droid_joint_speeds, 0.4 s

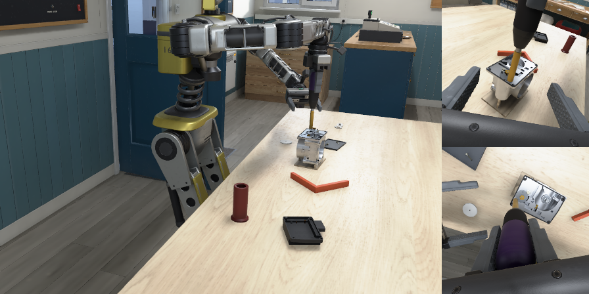R joints 95 -7 -90 77 95 -91 -130, 391 118 1019, 1 0 -100, 56 -83 0, 35. L joints -4 77 -33 116 -13 29 -118, 358 185 930, 41 -88 -24, -91 -42 0, 90. Torso joints 440. Base. Camera 615 -1488 1338, -31 89 -33, 94 34 3

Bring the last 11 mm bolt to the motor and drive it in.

[-0.01, 0.00, 0.00, 0.00, 0.00, 0.00, 0.00, 0.77, 0.00, 0.00, 0.00, 0.00, 0.00, 0.00, 0.00, 0.18, 0.000, 0.000, 0.000, 0.000]
